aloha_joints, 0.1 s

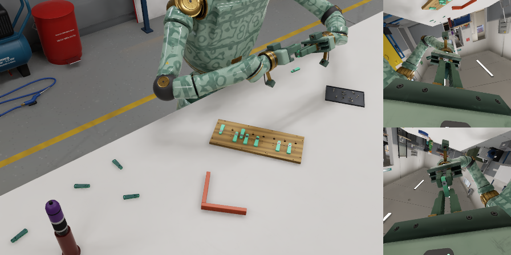R joints 58 45 -52 120 139 -38 -81, 445 -8 1000, -1 100 2, -87 0 -49, 13. L joints 55 43 -51 116 140 -43 -83, 459 11 974, 0 -100 0, 87 0 50, 11. Torso joints 210. Base. Camera 1151 -1011 1704, -58 45 -68, 61 79 1
[0.964, 0.756, -0.882, 2.019, 2.440, -0.742, -1.457, 0.10, 1.014, 0.786, -0.905, 2.096, 2.428, -0.671, -1.411, 0.12, 0.210, 0.000, 0.000, 0.000]

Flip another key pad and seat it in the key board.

[0.964, 0.756, -0.881, 2.020, 2.441, -0.742, -1.458, 0.06, 1.013, 0.789, -0.907, 2.100, 2.418, -0.659, -1.408, 0.08, 0.210, 0.000, 0.000, 0.000]
